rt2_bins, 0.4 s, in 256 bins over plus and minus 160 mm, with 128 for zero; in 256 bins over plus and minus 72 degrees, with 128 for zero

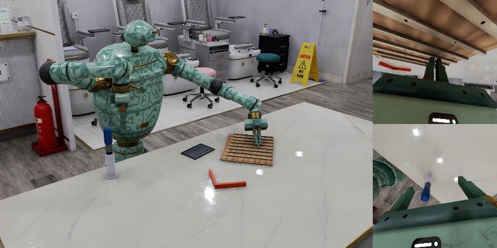R 465 -361 281, 0 0 -100, 76 -65 0, 110. L 694 277 36, 50 -44 -74, 70 71 5, 6. Base. Camera 1573 -1183 816, -63 68 -38, 73 68 0

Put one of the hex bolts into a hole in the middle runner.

0 128 128 128 128 128 128 0 121 134 137 128 128 128 254 128 128 128
